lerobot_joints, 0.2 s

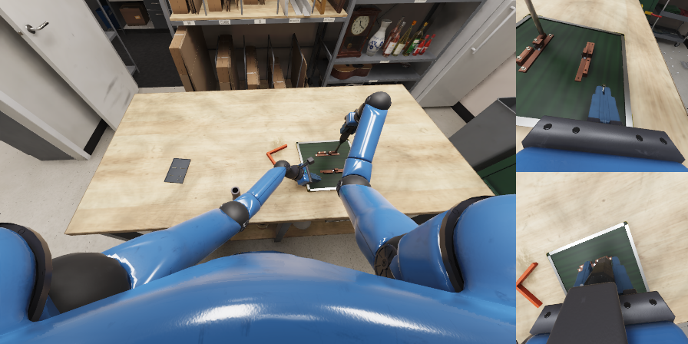R joints 25 40 78 5 -98 -13, 664 -460 177, 34 -6 -94, -17 -99 0, 37. L joints -40 34 44 58 -49 102, 493 -319 26, 2 -85 -53, -100 -2 0, 2. Torso joints 623. Base. Camera 97 -3 773, 52 -3 -86, -6 -100 0
{"right_j1.pos": 24.5, "right_j2.pos": 39.7, "right_j3.pos": 77.8, "right_j4.pos": 5.1, "right_j5.pos": -97.8, "right_j6.pos": -13.5, "right_grip.pos": 40, "left_j1.pos": -40.1, "left_j2.pos": 33.8, "left_j3.pos": 44.1, "left_j4.pos": 58.5, "left_j5.pos": -48.9, "left_j6.pos": 102.2, "left_grip.pos": 2, "t1.pos": 622.8, "forward.pos": 0.0, "left.pos": 0.0, "turn_left.pos": 0.0}

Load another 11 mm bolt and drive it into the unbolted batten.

{"right_j1.pos": 24.6, "right_j2.pos": 40.2, "right_j3.pos": 77.5, "right_j4.pos": 5.4, "right_j5.pos": -98.5, "right_j6.pos": -13.4, "right_grip.pos": 29, "left_j1.pos": -40.2, "left_j2.pos": 34.3, "left_j3.pos": 42.6, "left_j4.pos": 58.4, "left_j5.pos": -48.2, "left_j6.pos": 101.6, "left_grip.pos": 0, "t1.pos": 622.5, "forward.pos": 0.0, "left.pos": -0.1, "turn_left.pos": 0.0}
